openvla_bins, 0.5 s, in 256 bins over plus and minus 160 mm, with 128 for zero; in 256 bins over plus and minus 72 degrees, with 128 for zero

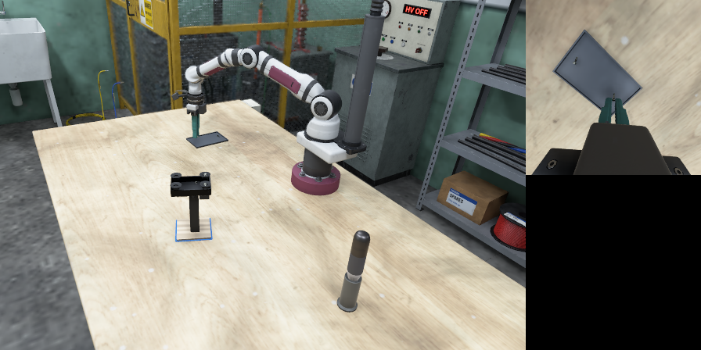R -274 -167 1634, -7 87 50, -28 46 -84, 6. Camera 728, 6 -86 -50

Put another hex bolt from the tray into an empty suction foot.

110 135 50 122 118 145 11
